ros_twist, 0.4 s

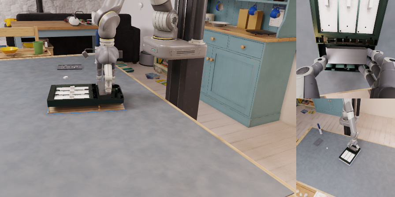R 481 290 85, 1 0 -100, -21 -98 0, 106, tips 0 -62 176, 30 65 178, 0 67 178, -30 54 179. Base. Camera 809 1403 490, -40 -84 -37, -91 41 5

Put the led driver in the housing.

twist: {linear: {x: -0.001, y: 0.003, z: -0.060}, angular: {x: 0.02, y: -0.01, z: -0.03}}
gripper: {position: 0.091}
thumb: {thumb_x: 0.000, thumb_y: 0.000, thumb_z: 0.000}
index: {index_x: 0.000, index_y: 0.000, index_z: 0.000}
middle: {middle_x: 0.000, middle_y: 0.000, middle_z: 0.000}
ring: {ring_x: 0.000, ring_y: 0.000, ring_z: 0.000}
cmd_vel: {linear: {x: 0.000, y: 0.000}, angular: {z: 0.000}}
